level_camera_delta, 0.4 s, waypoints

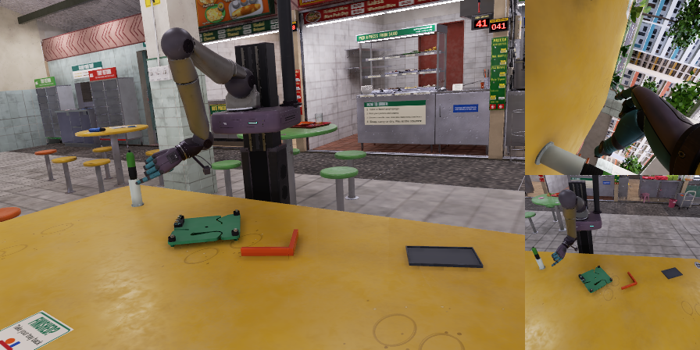R -428 292 1401, -86 45 22, -24 1 -97, 72, tips 15 -12 123, 15 106 124, 7 43 74, -10 41 66, -21 39 59. Base. Camera 421, -2 22 98, 100 8 0

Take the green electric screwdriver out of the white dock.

R465483549516554529500t500501500i500500500m500500500r500500500l500500500 B500500500
